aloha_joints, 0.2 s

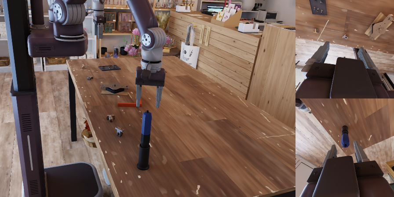R joints 62 41 19 84 0 36 -130, 267 -585 1024, -1 0 -100, 93 -36 -1, 56. L joints 41 18 27 113 0 22 -41, 302 398 1053, 0 -1 -100, 1 -100 1, 94. Torso joints 850. Base. Camera -76 -1390 1426, 36 84 -40, 93 -36 7
[0.721, 0.314, 0.464, 1.972, -0.003, 0.392, -0.718, 1.00, 1.086, 0.708, 0.333, 1.465, -0.007, 0.635, -2.276, 0.60, 0.850, 0.000, 0.000, 0.000]

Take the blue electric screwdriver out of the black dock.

[0.715, 0.313, 0.464, 1.973, -0.025, 0.391, -0.693, 1.00, 1.094, 0.753, 0.339, 1.435, -0.007, 0.613, -2.284, 0.60, 0.850, 0.000, 0.000, 0.000]
